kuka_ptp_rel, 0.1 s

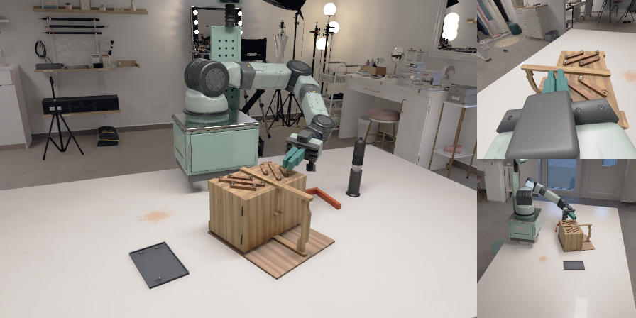R joints -102 90 -66 121 2 34 106, 376 85 200, 57 -80 -19, -80 -59 8, 6. Camera 1160 -374 549, -87 35 -35, 37 93 2

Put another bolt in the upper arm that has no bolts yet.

PTP_REL {A1 -0.25, A2 0.81, A3 0.06, A4 -0.34, A5 -0.09, A6 0.57, A7 0.39}
GRIP(0.4)
